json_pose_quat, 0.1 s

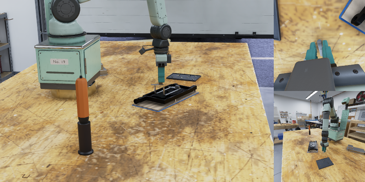R 370 170 27, 0 0 -100, 18 -98 0, 18. Camera 637 -1728 570, -19 94 -30, 98 19 -2
{"arm": {"position": [0.370, 0.170, 0.027], "rotation": [0.002, -0.996, -0.088, -0.002], "gripper": 0.018}}

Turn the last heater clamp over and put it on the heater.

{"arm": {"position": [0.369, 0.170, 0.022], "rotation": [-0.001, -0.996, -0.088, -0.005]}}
